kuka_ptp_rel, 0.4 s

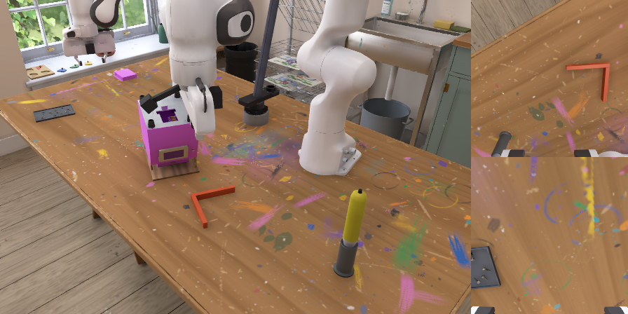R joints -7 -13 -36 159 -14 33 -100, 350 -606 170, 0 1 -100, -94 35 0, 80. L joints 8 -5 -10 124 -1 61 -29, 578 378 332, 0 0 -100, -46 -89 0, 36. Camera 1031 974 735, -58 -61 -54, -73 69 0

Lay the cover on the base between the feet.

R: PTP_REL {A1 -1.33, A2 6.89, A3 -10.96, A4 -1.26, A5 4.98, A6 -5.51, A7 -22.54}
